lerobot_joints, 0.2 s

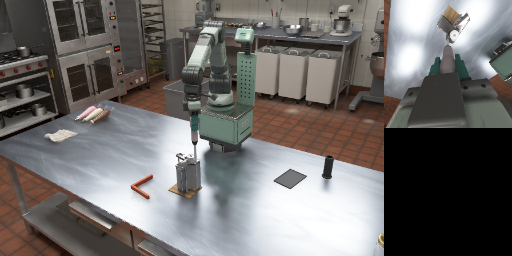R joints -24 26 -8 93 4 61 62, 472 125 347, 0 0 -100, -73 -68 0, 34. Camera 1507 891 947, -72 -54 -43, -59 81 -4
{"j1.pos": -24.2, "j2.pos": 26.1, "j3.pos": -8.1, "j4.pos": 92.7, "j5.pos": 3.8, "j6.pos": 61.3, "j7.pos": 61.9, "grip.pos": 37}

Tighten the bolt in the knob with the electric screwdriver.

{"j1.pos": -24.2, "j2.pos": 26.4, "j3.pos": -8.1, "j4.pos": 92.8, "j5.pos": 3.8, "j6.pos": 61.1, "j7.pos": 61.9, "grip.pos": 1}
